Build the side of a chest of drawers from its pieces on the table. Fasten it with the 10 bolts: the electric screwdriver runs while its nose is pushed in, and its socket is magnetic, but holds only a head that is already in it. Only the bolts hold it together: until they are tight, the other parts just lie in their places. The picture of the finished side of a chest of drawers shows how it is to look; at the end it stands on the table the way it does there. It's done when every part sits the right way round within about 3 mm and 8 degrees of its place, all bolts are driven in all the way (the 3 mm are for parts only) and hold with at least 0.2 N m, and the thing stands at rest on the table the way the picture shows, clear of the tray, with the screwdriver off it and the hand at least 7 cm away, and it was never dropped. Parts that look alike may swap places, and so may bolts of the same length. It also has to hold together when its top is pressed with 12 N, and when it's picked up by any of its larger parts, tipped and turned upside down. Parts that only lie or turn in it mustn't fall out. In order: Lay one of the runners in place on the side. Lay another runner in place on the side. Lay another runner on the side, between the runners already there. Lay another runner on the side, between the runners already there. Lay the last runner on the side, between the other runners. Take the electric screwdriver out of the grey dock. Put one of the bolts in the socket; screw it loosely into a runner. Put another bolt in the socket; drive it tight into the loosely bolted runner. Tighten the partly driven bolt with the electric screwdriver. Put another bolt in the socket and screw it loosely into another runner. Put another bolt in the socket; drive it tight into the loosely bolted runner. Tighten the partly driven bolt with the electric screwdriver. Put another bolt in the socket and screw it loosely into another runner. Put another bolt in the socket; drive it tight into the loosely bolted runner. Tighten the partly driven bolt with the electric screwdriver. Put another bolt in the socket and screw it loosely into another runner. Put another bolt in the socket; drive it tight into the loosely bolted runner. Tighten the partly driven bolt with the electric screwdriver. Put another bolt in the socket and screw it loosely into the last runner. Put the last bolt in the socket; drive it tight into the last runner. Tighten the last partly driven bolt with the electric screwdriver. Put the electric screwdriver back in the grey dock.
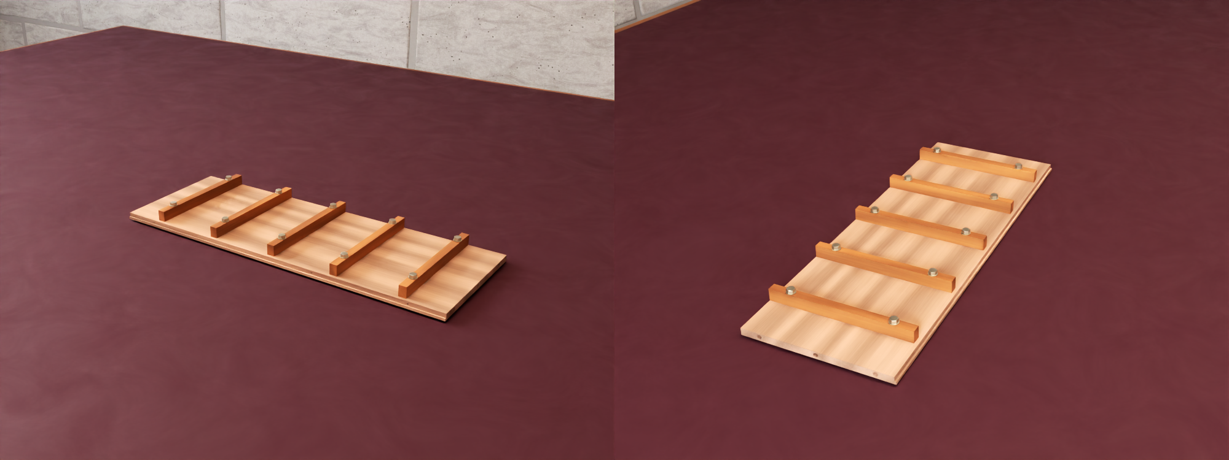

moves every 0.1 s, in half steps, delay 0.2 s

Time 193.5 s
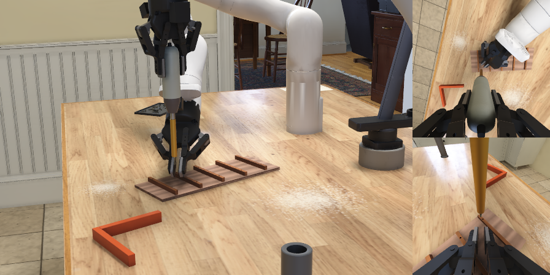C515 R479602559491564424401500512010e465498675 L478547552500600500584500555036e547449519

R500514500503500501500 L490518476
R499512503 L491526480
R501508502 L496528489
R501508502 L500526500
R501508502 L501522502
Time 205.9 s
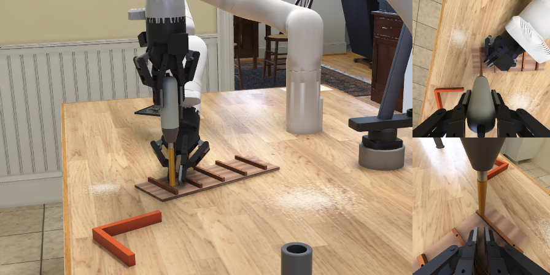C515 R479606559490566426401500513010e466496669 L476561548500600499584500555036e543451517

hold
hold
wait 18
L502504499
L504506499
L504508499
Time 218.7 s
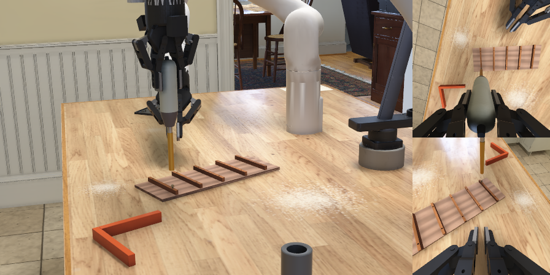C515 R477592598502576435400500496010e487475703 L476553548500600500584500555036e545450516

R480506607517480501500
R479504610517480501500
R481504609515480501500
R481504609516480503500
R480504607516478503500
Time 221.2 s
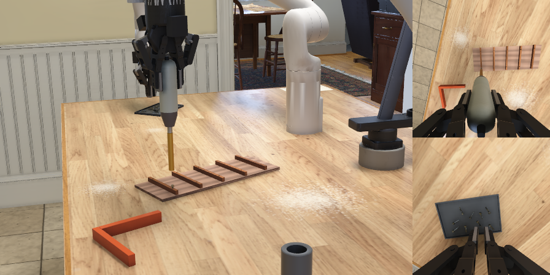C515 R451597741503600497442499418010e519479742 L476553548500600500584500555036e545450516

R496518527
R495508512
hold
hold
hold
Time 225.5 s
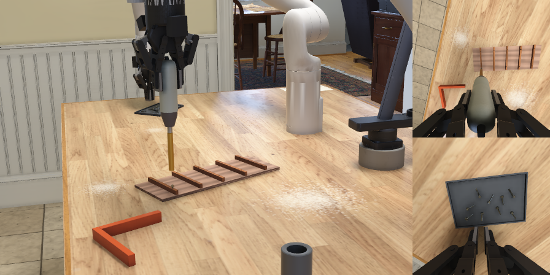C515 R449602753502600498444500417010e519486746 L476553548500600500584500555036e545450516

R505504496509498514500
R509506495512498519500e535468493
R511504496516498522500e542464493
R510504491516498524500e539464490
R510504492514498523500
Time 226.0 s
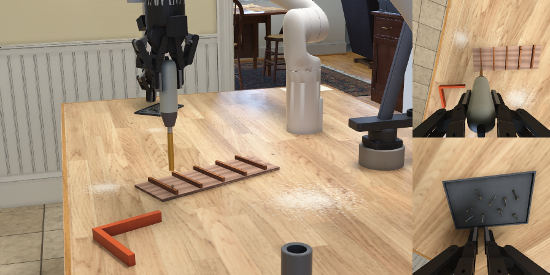C515 R450603752492600505444500417010e523481745 L476553548500600500584500555036e545450516

R508506491513498521500
R506508494509498516500
R504510492
R502510499e487494487
R499510498
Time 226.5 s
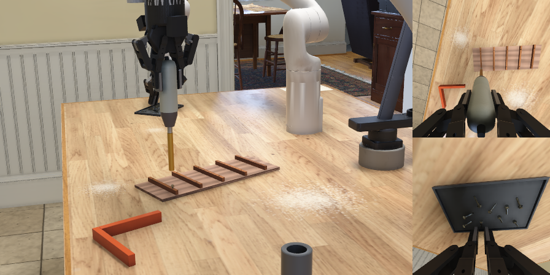C515 R452605750473595517446500416010e528472739 L476553548500600500584500555036e545450516

R500508500
R501506502
R499504498
hold
hold
R499504498500500500495
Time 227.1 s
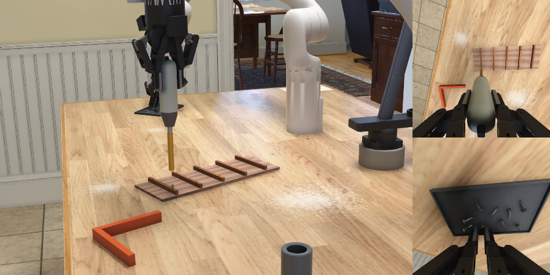C515 R452607750473595518446500416010e526471738 L476553548500600500584500555036e545450516

R499504498500500500495
R499504498500500500495
hold
hold
hold
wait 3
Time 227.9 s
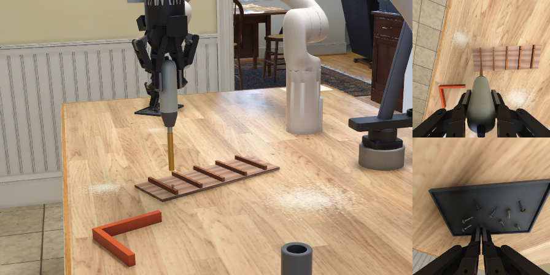C515 R452607750473595518446500416002e525471737 L476553548500600500584500555036e545450516

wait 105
R500498500
R500484500
R501462497500502500500
R499438492500504500500
R503442472500508500500
R509460444499516498500
R512482420497522499500e463452419
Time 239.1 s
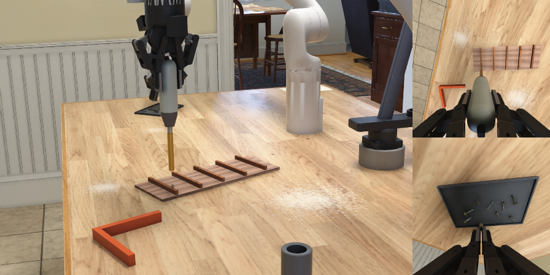C515 R452601750473595518445500416002e529467735 L476553548500600500584500555036e545450516

R512492414499526498500e445450394
R513498412499528496500e441458384
R513500410499528498500e446466385
R512500414499528498500e458476402
R513500412497526499500
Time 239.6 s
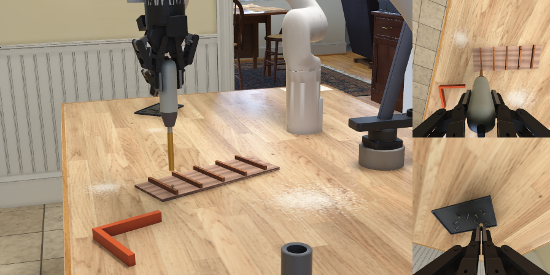C515 R455594730478595522429500430002e520455712 L476553548500600500584500555036e545450516

R513500410497528499500
R513500405497528497500
R513500399497530497500
R516500394499532498500
R515502390499532498500
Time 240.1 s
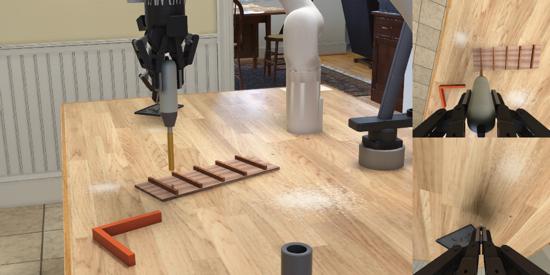C515 R459594705486596525413500451002e512451691 L476553548500600500584500555036e545450516

R514502393497532499500
R514504394495532497500
R514504394491530497500
R512502400484524497500
R513502405476516497500
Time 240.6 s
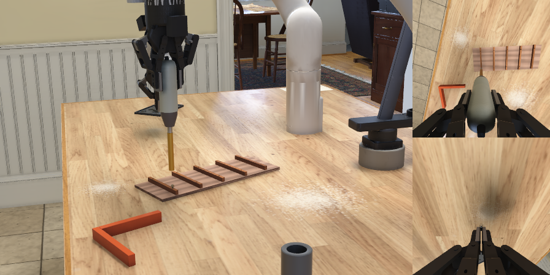C515 R464594677494596526402500479002e506451673 L476553548500600500584500555036e545450516

R511502412467510496500 L499496503500494500500
R511502417463506495500 L499494503500488500500
R510502419460506498500 L497492505500480500500
R510502419460506498500 L497492505500472500500
R510500419460506498500 L496490508500468500500
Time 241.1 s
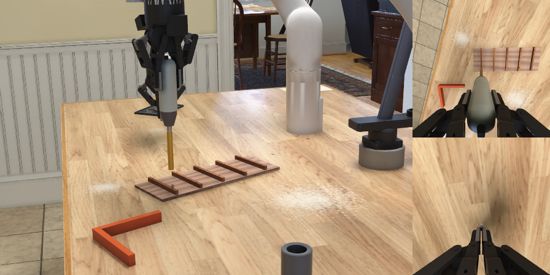C515 R467595653500600507400500494002e505452675 L476553548500600500582500557036e545450516

R509500417460506498500 L496490508500466500500
R510500419458506501500 L496490508500464500500
R510500419458506501500 L496490506500464500500
R510500419458506501500 L496490508500464500500
R508500420459506503500 L494490508500464500500
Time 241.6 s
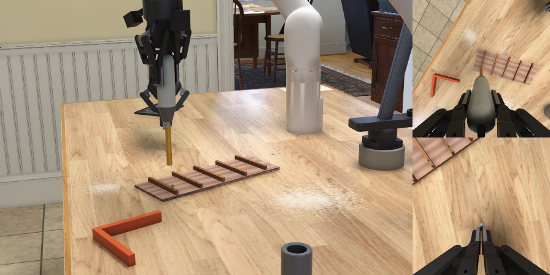C515 R470595628501595469400501500002e501457689 L475550550500600500560500580036e546450519

R506500420459506503500 L494490508500464500500
R508498420459506503500 L496490508500464500500
R510498419459506505500 L496490508498466501500
R508496420459506505500 L496490506498464501500
R508496420459506505500 L497490509500464500500
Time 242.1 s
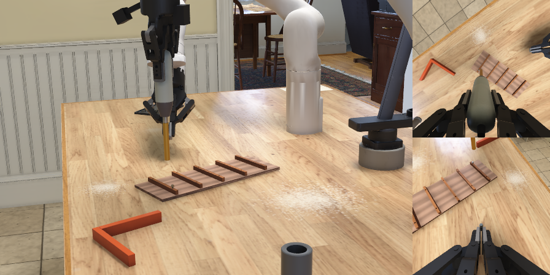C515 R473595608498580440400501505002e489474706 L474549551501600500533500594036e546450523

R506496420459508505500 L496490508500464500500
R506498416464508505500 L496490508500466500500
R502500415470506505500 L496490506500468500500
R498504415478504505500 L496492506500470500500
R489508421489502504500 L497494505500474500500
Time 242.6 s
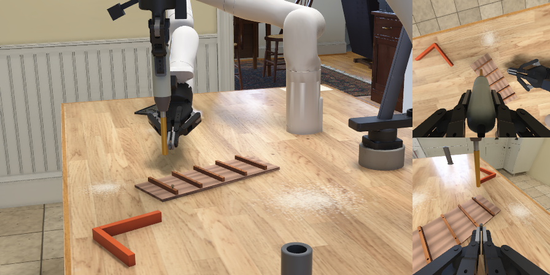C515 R476595584491553415401501511002e474507715 L473546553501600500496500600036e546451526

R490506432 L499500504500482500500
R490502449 L499504503500488500500
R495500466 L501506502500492500500
R494498481 L501504502
hold
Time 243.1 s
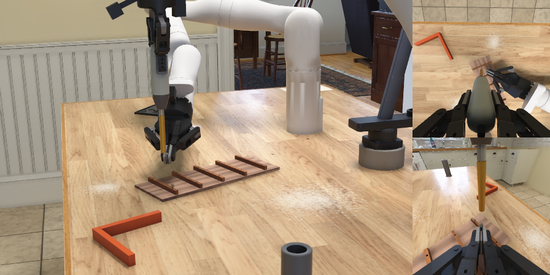C515 R475597565489544411401501512002e463520699 L473545554500600500476500597036e545452528

R497498499
R500500500 L500498500
hold
hold
hold
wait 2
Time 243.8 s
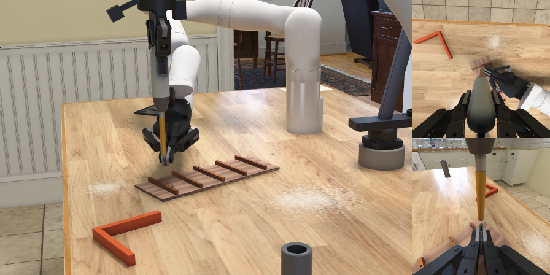C515 R474596561489544411401500512002e462519696 L473547554501600500474500597036e545452528

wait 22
L501498502
L500496506
L499496511
L500498513
L501500510
R500498500 L501500504
L500502500
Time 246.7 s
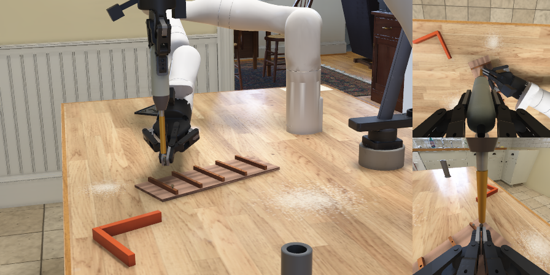C515 R474596561489544411401500512002e462519696 L473547556501600500474500597036e545452529

hold
L500500500
L500500500
hold
L500500500
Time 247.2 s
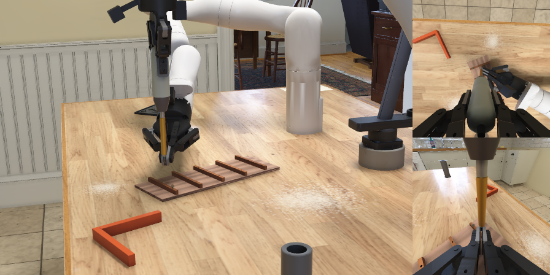C515 R474596561489544411401500512002e462519696 L473547557501600500474500597036e545452529

R500500500
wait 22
L500498500500510500500
L502500499500524500500
L502500499500530500500
L502500499500532500500
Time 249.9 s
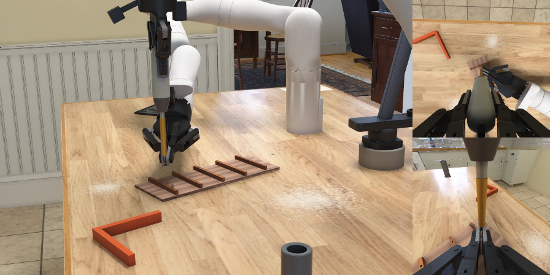C515 R474596561489544411401500512002e462519696 L473548557501600500477500597036e545452529

L500498500500532500500
L500494500500532500500
L500496500502532499500
L500496500502532499500
L500496500500530500500
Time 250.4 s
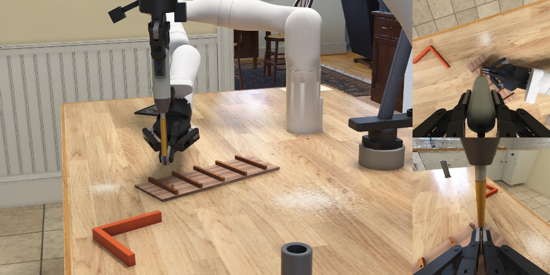C515 R474596561489544411401500512002e462519696 L473548557500600500506500600036e544452527

L500496500500530500500
L500496500502532499500
L500496500502532499500
L501496502500532500500
L501496502500532500500
